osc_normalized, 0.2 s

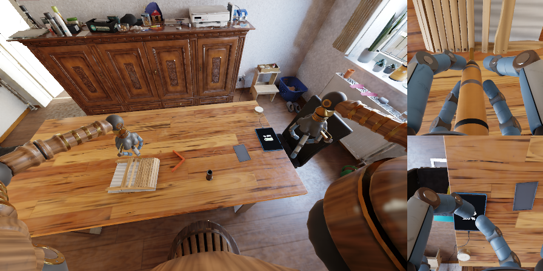R 518 -632 318, 0 -1 -100, 70 71 0, 9, tips 0 -15 163, 146 0 158, 0 14 163, -146 0 158. L 676 369 178, 3 3 -100, -63 78 0, 42, tips 0 31 179, 31 -1 179, -1 -31 179, -30 1 179. Base. Camera 110 -13 992, 61 -9 -79, -14 -99 0

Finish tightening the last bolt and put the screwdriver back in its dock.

[0.000, 0.000, 0.000, 0.000, 0.000, 0.000, 0.90, 0.000, 0.000, 0.000, 0.000, 0.000, 0.000, 0.000, 0.000, 0.000, 0.000, 0.000, 0.000, -0.002, -0.004, -0.001, -0.017, 0.018, 0.000, 0.57, 0.000, 0.000, 0.000, -0.005, 0.006, 0.001, 0.000, 0.000, 0.000, 0.000, 0.000, 0.000, 0.000, 0.000, 0.000]
